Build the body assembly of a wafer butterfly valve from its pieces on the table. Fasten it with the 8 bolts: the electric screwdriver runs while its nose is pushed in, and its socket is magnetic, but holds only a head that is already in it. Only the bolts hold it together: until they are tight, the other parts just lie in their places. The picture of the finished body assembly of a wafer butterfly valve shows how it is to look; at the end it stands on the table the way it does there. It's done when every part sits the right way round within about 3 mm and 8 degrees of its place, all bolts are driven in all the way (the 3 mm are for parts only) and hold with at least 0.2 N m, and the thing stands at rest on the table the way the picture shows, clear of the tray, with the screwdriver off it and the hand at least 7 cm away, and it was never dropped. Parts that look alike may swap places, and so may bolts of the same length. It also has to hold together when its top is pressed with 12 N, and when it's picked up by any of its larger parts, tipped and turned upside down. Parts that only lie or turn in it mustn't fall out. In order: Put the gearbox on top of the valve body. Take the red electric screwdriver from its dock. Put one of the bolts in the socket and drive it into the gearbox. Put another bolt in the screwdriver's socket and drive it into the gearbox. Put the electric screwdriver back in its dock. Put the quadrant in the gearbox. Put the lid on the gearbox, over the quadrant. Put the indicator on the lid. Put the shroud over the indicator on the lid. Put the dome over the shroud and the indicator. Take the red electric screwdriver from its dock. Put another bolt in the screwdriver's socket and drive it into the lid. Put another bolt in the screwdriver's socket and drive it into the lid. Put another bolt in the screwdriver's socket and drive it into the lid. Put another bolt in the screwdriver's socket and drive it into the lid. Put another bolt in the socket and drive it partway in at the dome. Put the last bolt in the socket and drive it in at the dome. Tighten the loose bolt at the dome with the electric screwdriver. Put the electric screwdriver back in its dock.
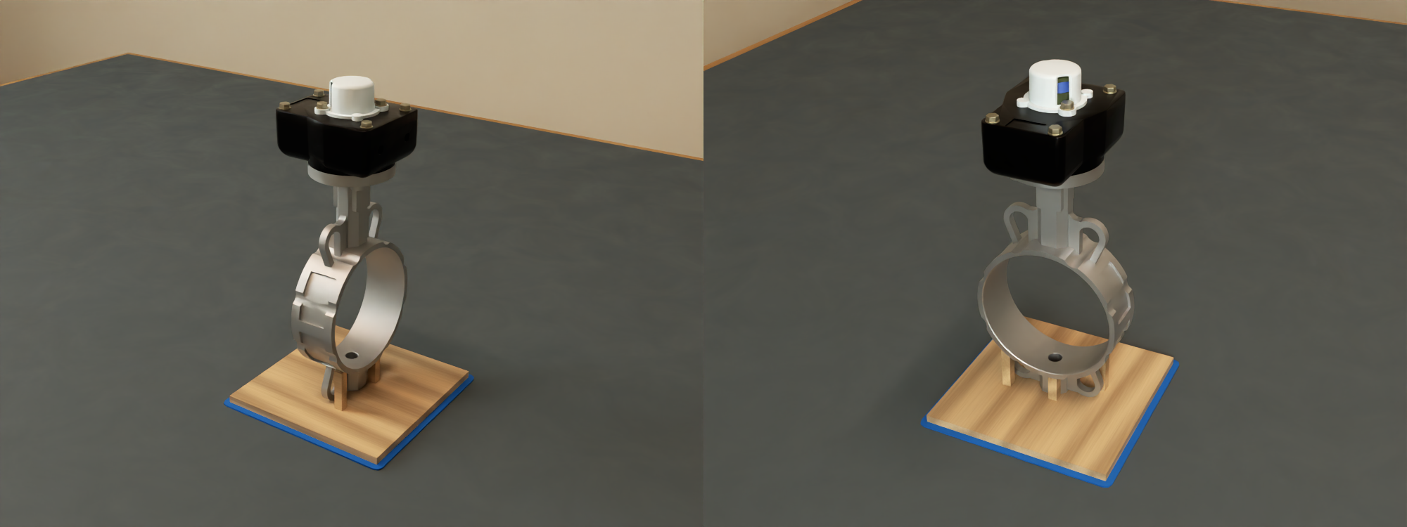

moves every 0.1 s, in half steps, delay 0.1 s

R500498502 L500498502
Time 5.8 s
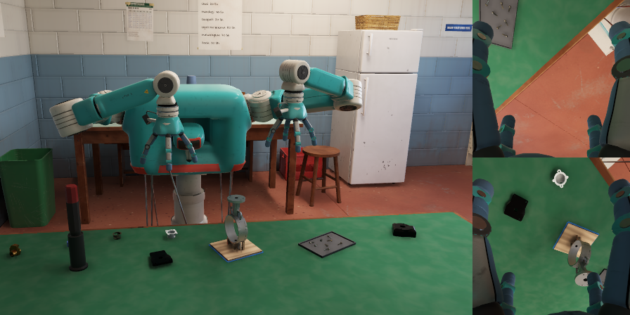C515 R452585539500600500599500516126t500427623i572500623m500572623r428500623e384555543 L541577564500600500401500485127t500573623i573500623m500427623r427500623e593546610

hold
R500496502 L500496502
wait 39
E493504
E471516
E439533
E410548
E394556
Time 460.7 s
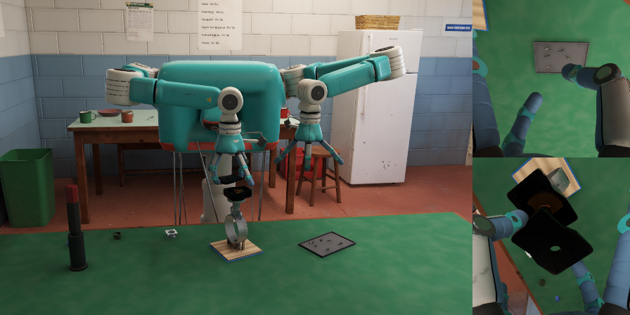C515 R498594529500600499419499441065t500462623i591500613m500540623r414500616e427533537 L552589548500600501513499599032t500523623i590500614m500478623r404500608e614517581

R518528509500514500500
R507524505
hold
hold
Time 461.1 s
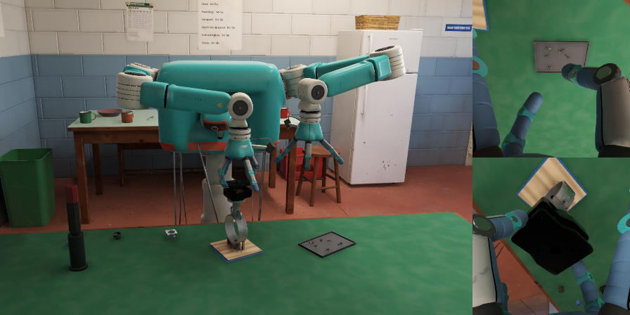C515 R501598531500600499414499450065t500462623i591500613m500540623r414500616e430536537 L552589548500600501513499599032t500523623i590500614m500478623r404500608e614517581

R498496502
hold
hold
hold
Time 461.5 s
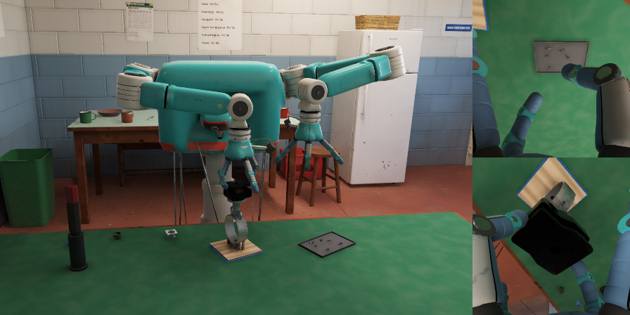C515 R501598531500600499414499449065t500462623i591500613m500540623r414500616e430536537 L552589548500600501513499599032t500523623i590500614m500478623r404500608e614517581

hold
hold
hold
hold
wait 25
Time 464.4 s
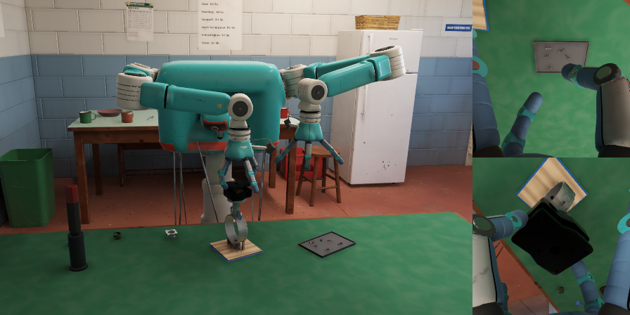C515 R501598531500600499414499449065t500462623i591500613m500540623r414500616e430536537 L552589548500600501513499599032t500523623i590500614m500478623r404500608e614517581

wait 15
R500498502t500504500
R500506502t500503500m500495499r499500500
R498514500500500502500i501500499m500496499r498500499
R498512500
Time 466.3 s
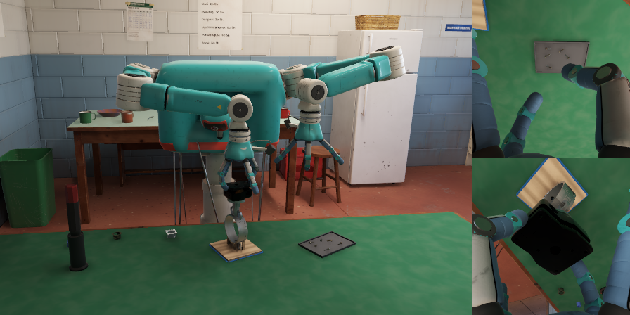C515 R501600531500600499414499449065t500462623i591500613m500540623r413500616e430536537 L552589548500600501513499599032t500523623i590500614m500478623r404500608e614517581

R498508502r498500499
Ri502500498m500497500
Ri503500497r498500499
Rt500503500r497500497
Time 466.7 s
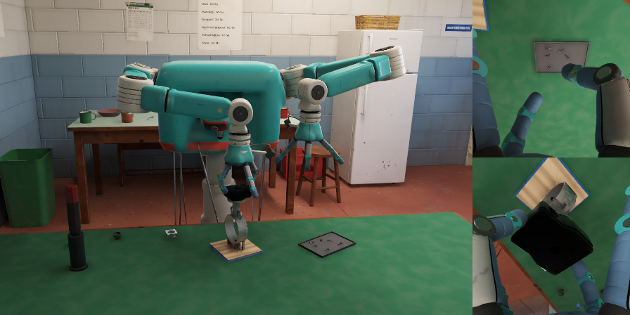C515 R501602531499600499414499449065t500462623i589500614m500540623r410500614e430538537 L552589548500600501513499599032t500523623i590500614m500478623r404500608e614517581

hold
Ri504500496
Rr497500497
Rt500503499
hold
hold
hold
hold
hold
hold
hold
hold
hold
hold
hold
hold
hold
hold
hold
hold
hold
hold
hold
hold
hold
hold
hold
hold
hold
hold
hold
hold
hold
hold
hold
hold
hold
hold
hold
hold
hold
hold
hold
hold
hold
hold
hold
hold
hold
hold
R498498500
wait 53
Rt500503500i504500497r496500497
Rt500501500i502500499m500499500r498500499
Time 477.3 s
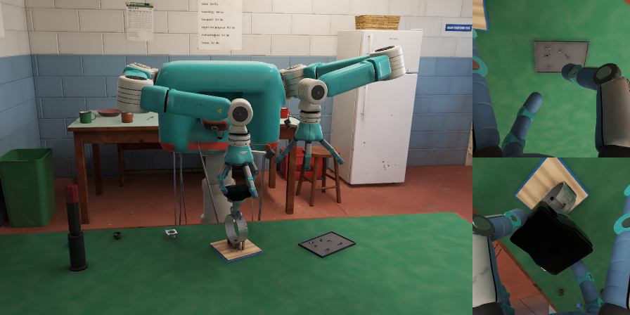C515 R501602531499600499414499449066t500461623i589500615m500539623r411500614e430538537 L552589548500600501513499599032t500523623i590500614m500478623r404500608e614517581

Rt500499500i499500500m500501500r500500501
R500498502t500498500i499500501m500502500
Rt500497500i499500501m500504500
Rt500496500i498500502m500505500
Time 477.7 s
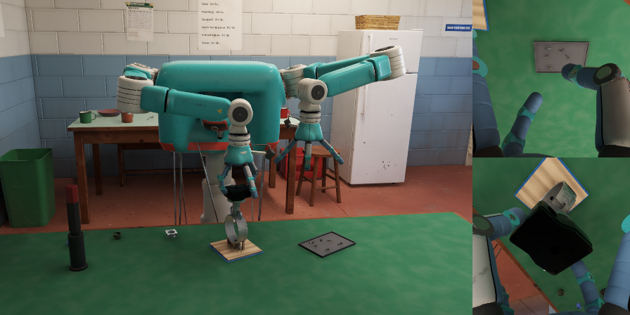C515 R501602531499600499414498449068t500459623i589500614m500540623r411500614e430538537 L552589548500600501513499599032t500523623i590500614m500478623r404500608e614517581

Rt500495500i502500498m500506500r497500497
Ri505500496r495500496
Ri504500497r493500494
Rm500501500
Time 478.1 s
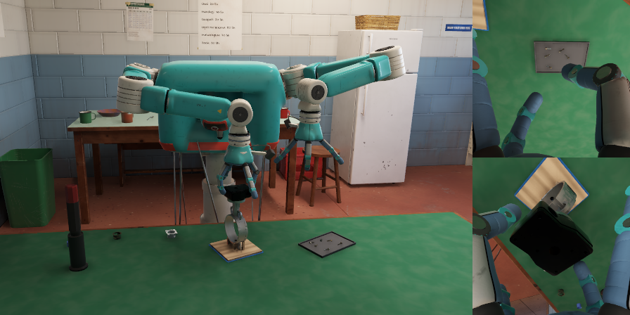C515 R501602531499600499414498449079t500454623i590500614m500546623r411500614e430538537 L552589548500600501513499599032t500523623i590500614m500478623r404500608e614517581

Ri504500497r494500495
Ri504500497r495500495
Rr497500497
Rr497500497
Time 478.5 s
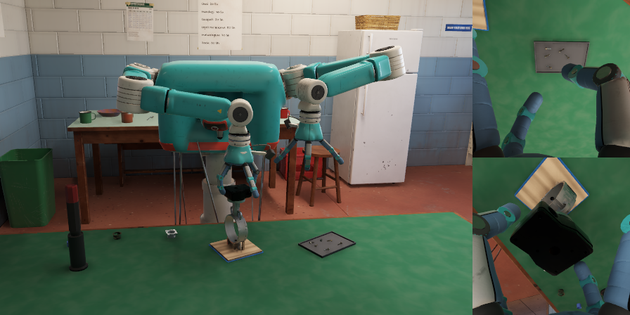C515 R501602531499600499414498449079t500454623i595500610m500546623r406500611e430538537 L552589548500600501513499599032t500523623i590500614m500478623r404500608e614517581

Ri502500498r498500498
Ri501500499r498500498
hold
hold
Rr498500498
Rr498500498
Rr498500498
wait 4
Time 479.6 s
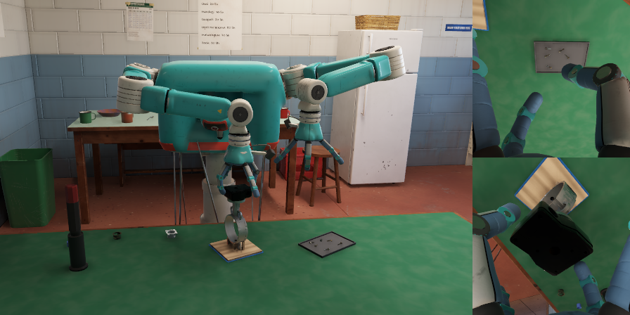C515 R501602531499600499414498449079t500454623i596500609m500546623r410500614e430538537 L552589548500600501513499599032t500523623i590500614m500478623r404500608e614517581

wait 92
R500494500
R498474502
R492452503t500503500m500497500r494500495
R462452501500496500500t500512500m500488500
R426468497500490500500
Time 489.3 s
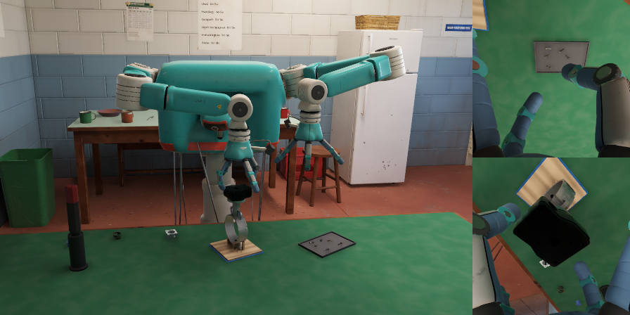C515 R501597531499600499414499449079t500454623i596500609m500546623r409500613e429536537 L552589548500600501513499599032t500523623i590500614m500478623r404500608e614517581

R402484497500488500500t500512500m500488500e404484495
R392490501500488500500t500513500m500488500
R389494503502488500500t500512500m500488500r499500499
R387500504502486502500t500503499m500496499
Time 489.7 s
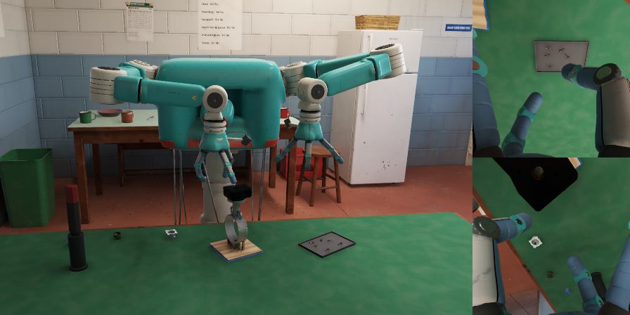C515 R482593530499600498418499443051t500468623i596500609m500533623r404500609e410532536 L552589548500600500513500599032t500523623i590500614m500478623r404500608e613516580

R388496499500486502500t500506498i497500502m500490497r501500501
R390496499500488500500t500510496i495500504m500485495r504500503
R390498499502488500500i495500504r506500505
R390502499502486500500i495500504r506500505
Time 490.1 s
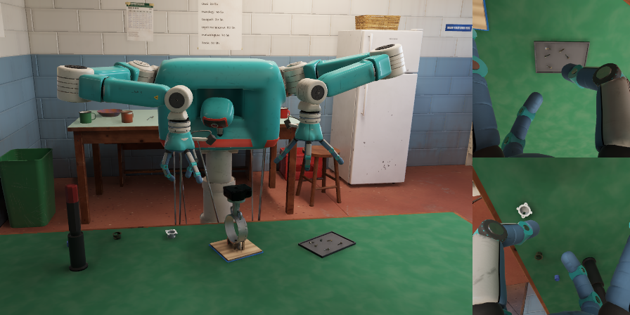C515 R458593530500600499424499435031t500478622i594500610m500522621r406500610e387531541 L552589548500600501513499599032t500523623i590500614m500478623r404500608e613516580

R392502501500486500500t500504499i495500504m500494498r505500504
R394498500500488502500t500493503i505500496m500509504r495500495e417482559
R392496501500488502500r496500496
R392494501500488500500t500493503r495500496
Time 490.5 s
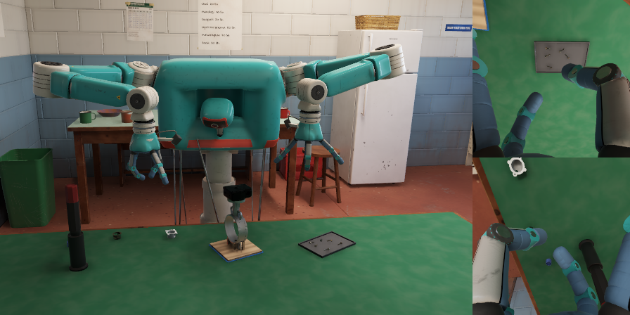C515 R434594530500600499431499428015t500484620i590500614m500513619r411500615e367529553 L552589548500600500513500599032t500523623i590500614m500478623r404500608e614517580

R391494503500486500500r495500496
R389500505502486500500
R395512502502488500500
R400530499500488500500
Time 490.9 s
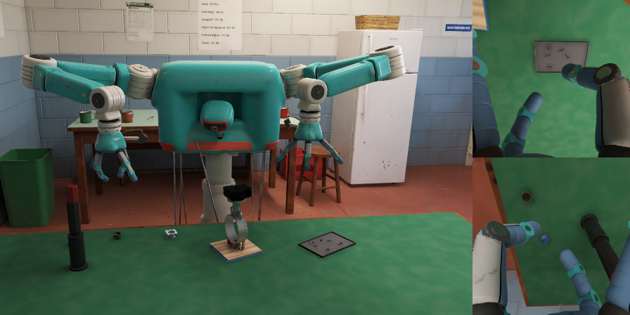C515 R408595530500600500439500421032t500477623i596500609m500522623r404500609e349526573 L552589548500600501513499599032t500523623i590500614m500478623r404500608e614517581

R413550499500488502500e475500543
R422564497500490502500
R437578499500492500500
R445588500500494500500
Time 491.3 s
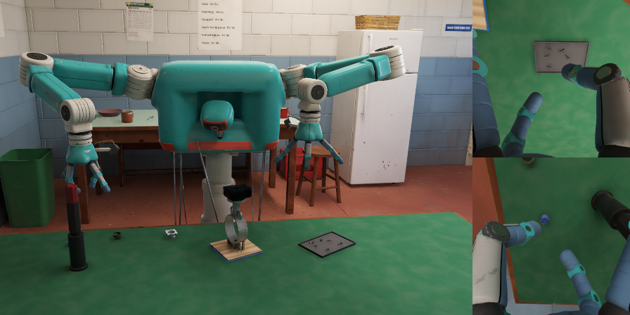C515 R392605530500600501445501416032t500477623i596500609m500522623r404500608e345526580 L552589548500600501513499599032t500523623i590500614m500478623r404500608e614517581

R449594501500494500500
R452592502498494500500
R466578502
R484556501500498500500
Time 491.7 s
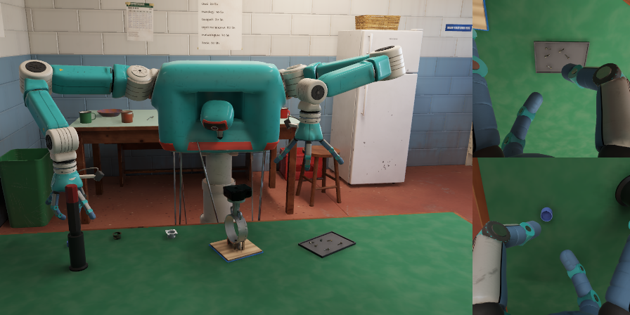C515 R380625530500600501449501414032t500477623i596500609m500522623r404500608e344534580 L552589548500600501513499599032t500523623i590500614m500478623r404500608e614517581

R494528501
hold
hold
R502496502
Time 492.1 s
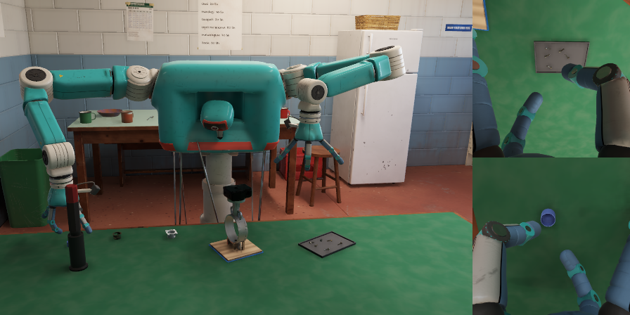C515 R378633530500600501450501413032t500477623i596500609m500522623r404500608e345538579 L552589548500600501513499599032t500523623i590500614m500478623r404500608e614517581

hold
hold
hold
hold
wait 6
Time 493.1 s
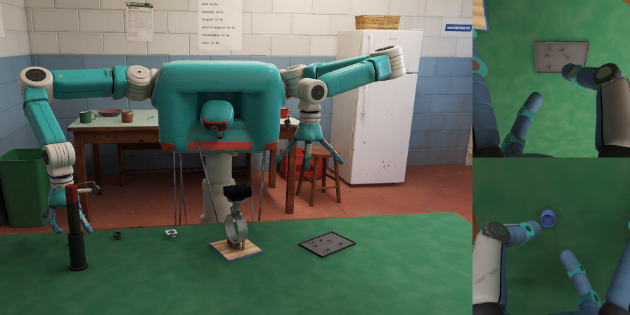C515 R378633530500600501450501413032t500477623i596500609m500522623r404500608e345538579 L552589548500600501513499599032t500523623i590500614m500478623r404500608e614517581

hold
hold
hold
hold
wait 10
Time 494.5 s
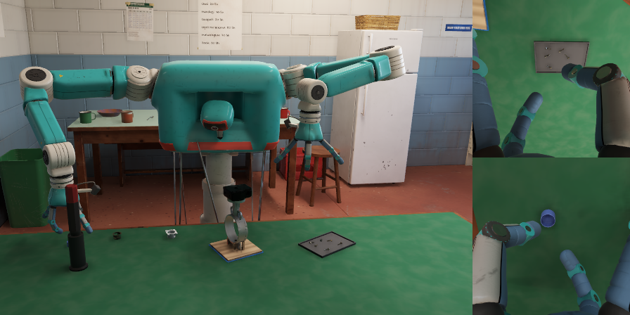C515 R378633530500600501450501413032t500477623i596500609m500522623r404500608e345538579 L552589548500600501513499599032t500523623i590500614m500478623r404500608e614517581

hold
hold
hold
hold
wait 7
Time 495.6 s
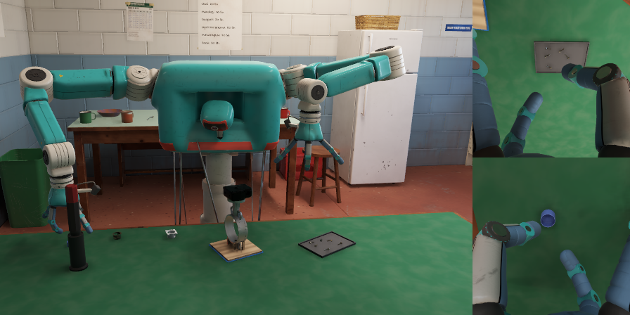C515 R378633530500600501450501413032t500477623i596500609m500522623r404500608e345538579 L552589548500600501513499599032t500523623i590500614m500478623r404500608e614517581

hold
hold
hold
hold
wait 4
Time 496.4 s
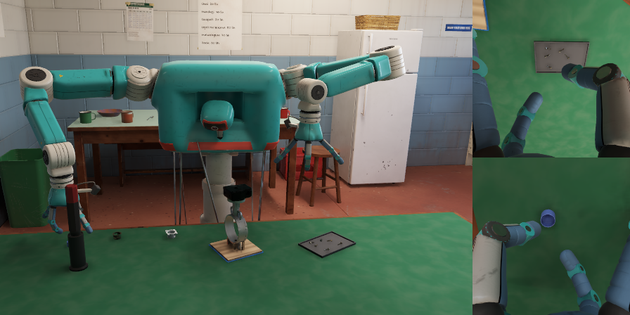C515 R378633530500600501450501413032t500477623i596500609m500522623r404500608e345538579 L552589548500600501513499599032t500523623i590500614m500478623r404500608e614517581

hold
hold
hold
hold
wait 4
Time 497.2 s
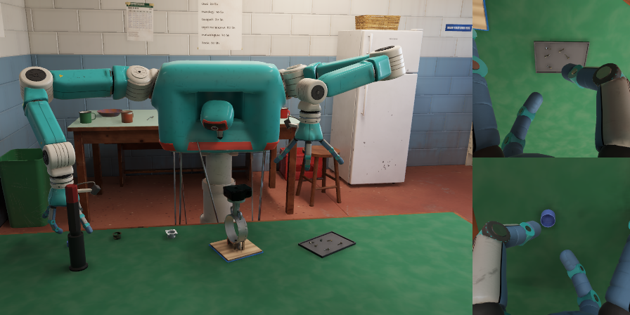C515 R378633530500600501450501413032t500477623i596500609m500522623r404500608e345538579 L552589548500600501513499599032t500523623i590500614m500478623r404500608e614517581

hold
Rt500492503i497500503m500509503r504500503
Rt500475505i489500508m500524505r511500509
Rt500460502i481500512m500539503r517500511
Rt500462499i480500512m500539499r520500512
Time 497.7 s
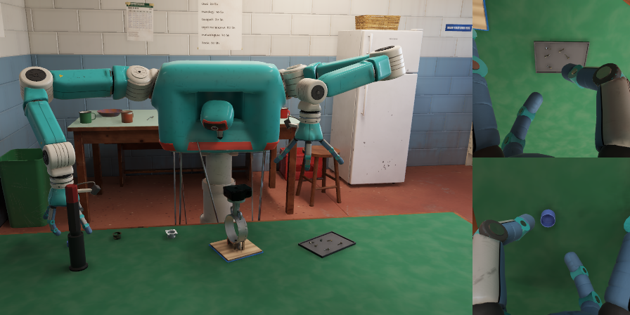C515 R378633530500600501450501413059t500463627i591500613m500535627r409500613e345538579 L552589548500600501513499599032t500523623i590500614m500478623r404500608e614517581

Rt500474496i485500508m500531495r515500508
Rt500487497i492500504r509500504
Rt500492498
hold
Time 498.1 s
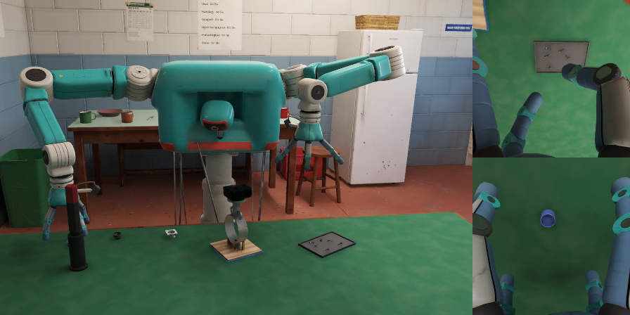C515 R378633530500600501450501413126t500430624i574500623m500570624r426500623e345538579 L552589548500600501513499599032t500523623i590500614m500478623r404500608e614517581

Rt500497498
Rt500500499
R500496502t500507500i493500500m500493500r507500500
R503498508t500513500i488500500m500488500r512500500
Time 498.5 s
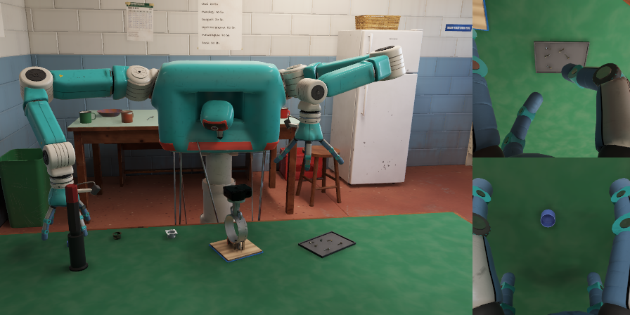C515 R378633530500600501450501413126t500427623i573500623m500572623r427500623e345538579 L552589548500600501513499599032t500523623i590500614m500478623r404500608e614517581

R506502509t500512500i488500500m500488500r512500500
R503510508t500510500i489500500m500489500r511500500
R501512506t500506500i489500500m500489500r511500500
R499508504t500505500i489500500m500489500r511500500
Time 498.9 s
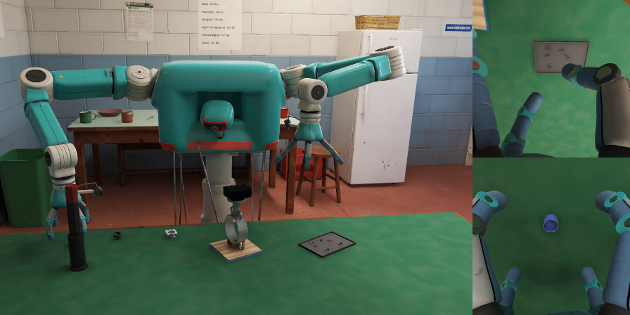C515 R379635531500600501450501413101t500442623i557500624m500556623r443500623e345539579 L552589548500600501513499599032t500523623i590500614m500478623r404500608e614517581

R500500502t500505500i489500500m500489500r511500500
Rt500506500i489500500m500489500r511500500
Rt500507500i489500500m500489500r512500500
Rt500508500i488500500m500488500r512500500
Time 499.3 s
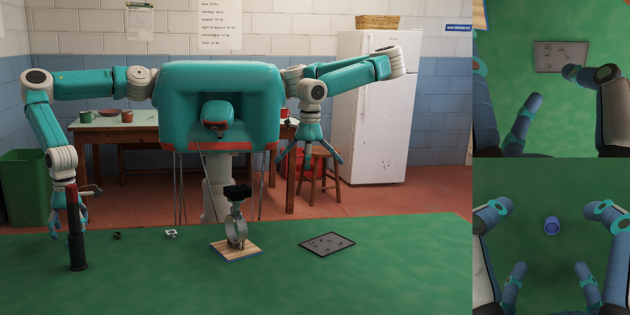C515 R379636531500600501450501413085t500448623i546500623m500545623r454500623e345539579 L552589548500600501513499599032t500523623i590500614m500478623r404500608e614517581

Rt500509500i488500500m500488500r512500500
Rt500509500i488500500m500488500r512500500
Rt500510500i487500500m500487500r512500500
Rt500512500i488500500m500489500r511500500
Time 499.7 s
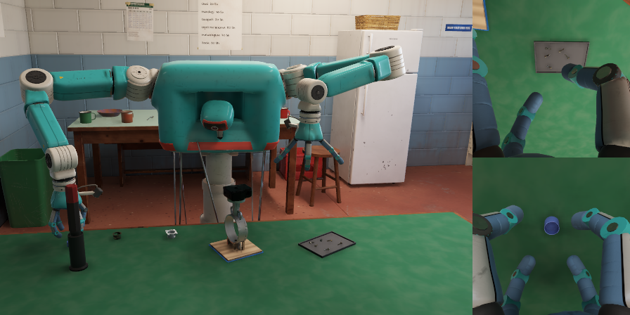C515 R379636531500600501450501413061t500458623i533500624m500532624r468500623e345539579 L552589548500600501513499599032t500523623i590500614m500478623r404500608e614517581

Rt500512500i494500500m500494500r506500500
Rt500513500i495500500m500496500r505500500
Rt500502499i495500499m500495499r504500499
Rt500504498i490500497m500490497r510500497
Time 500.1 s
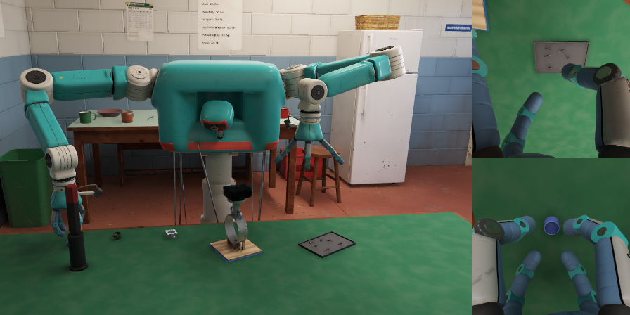C515 R379636531500600501450501413039t500472624i524500624m500524624r476500624e345539579 L552589548500600501513499599032t500523623i590500614m500478623r404500608e614517581

Rt500507496i486500494m500486494r514500494
Rt500509497
hold
Ri497500499m500497499r503500499
